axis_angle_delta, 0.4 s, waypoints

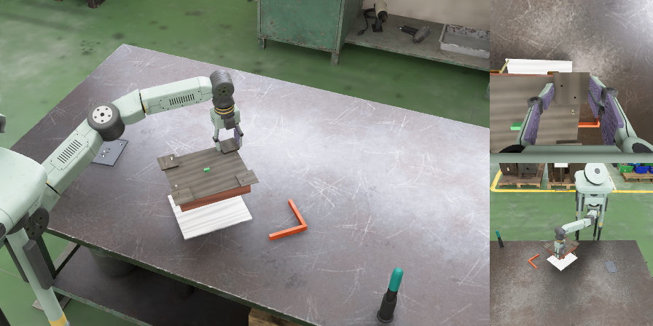R 804 -365 205, 6 -3 -100, 72 -69 6, 58. Base. Camera -465 -984 1448, 66 29 -69, 39 -92 -1

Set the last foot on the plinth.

position: 0.2 0.2 -0.2; rotation: 0.23 0.49 0.84 0.1; gripper: 5.0
base: 0.0 0.0 0.0
